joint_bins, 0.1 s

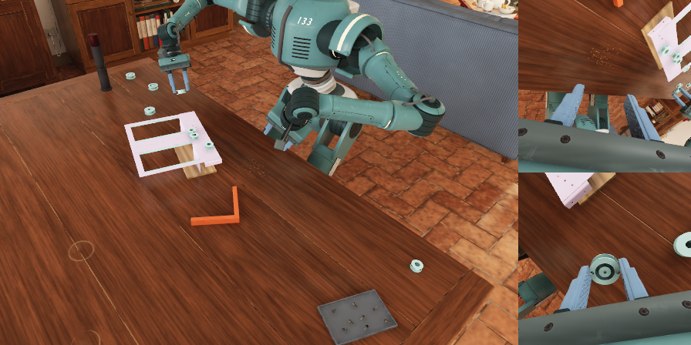R joints 102 93 -117 119 -74 60 -32, 348 -333 853, 12 45 -88, 78 -59 -19, 40. L joints 61 70 -56 111 -66 85 54, 380 233 941, -15 -55 -82, 29 -82 49, 57. Torso joints 342. Base. Camera 1012 867 1554, -51 -57 -64, -76 65 2

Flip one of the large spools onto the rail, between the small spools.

126 123 128 126 152 116 106 87 124 117 130 121 135 120 118 133 128 128 128 128
